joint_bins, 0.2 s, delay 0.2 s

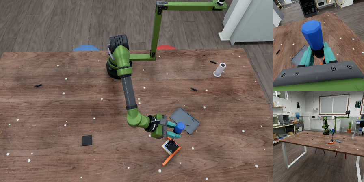R joints -5 38 5 86 -88 -70 -97, 506 268 191, 12 88 -45, 99 -14 0, 32. Camera 773 56 1013, -51 4 -86, 4 100 2

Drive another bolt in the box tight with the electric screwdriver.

128 128 128 128 128 128 128 1
